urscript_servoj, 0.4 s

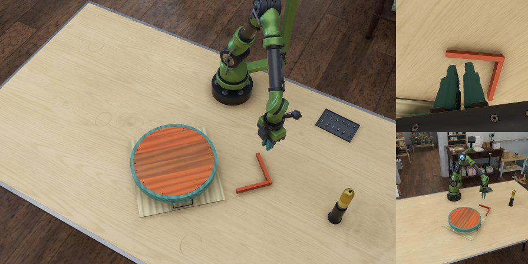R joints -36 18 -40 114 -3 62 47, 366 5 123, 1 -1 -100, 96 27 0, 11. Camera 1132 -463 1468, -54 15 -83, 28 96 -1
servoj([-0.6238, 0.3095, -0.6958, 1.9860, -0.0590, 1.0801, 0.8167])
rq_move(224)

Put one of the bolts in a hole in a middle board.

servoj([-0.8584, 0.2752, -0.6507, 2.0001, -0.0877, 1.0897, 0.9727])
